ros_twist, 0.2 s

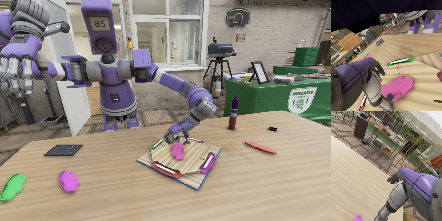R 584 -125 386, 0 0 -100, 100 0 0, 96, tips 15 -12 123, 21 106 124, 4 106 125, -13 107 122. L 462 294 58, -2 -6 -100, 26 96 -7, 37, tips 15 -11 113, 15 -83 114, 6 -44 74, -10 -40 66. Base. Camera 1048 123 464, -91 19 -36, 22 98 -3

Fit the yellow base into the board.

right_twist: {linear: {x: 0.000, y: 0.000, z: 0.000}, angular: {x: 0.00, y: 0.00, z: 0.00}}
right_gripper: {position: 0.096}
right_thumb: {thumb_x: 0.000, thumb_y: 0.000, thumb_z: 0.000}
right_index: {index_x: 0.000, index_y: 0.000, index_z: 0.000}
right_middle: {middle_x: 0.000, middle_y: 0.000, middle_z: 0.000}
right_ring: {ring_x: 0.000, ring_y: 0.000, ring_z: 0.000}
left_twist: {linear: {x: -0.025, y: 0.020, z: -0.069}, angular: {x: 0.00, y: 0.00, z: -0.04}}
left_gripper: {position: 0.037}
left_thumb: {thumb_x: 0.000, thumb_y: 0.000, thumb_z: 0.000}
left_index: {index_x: 0.000, index_y: 0.000, index_z: 0.000}
left_middle: {middle_x: 0.000, middle_y: 0.000, middle_z: 0.000}
left_ring: {ring_x: 0.000, ring_y: 0.000, ring_z: 0.000}
cmd_vel: {linear: {x: 0.000, y: 0.000}, angular: {z: 0.00}}
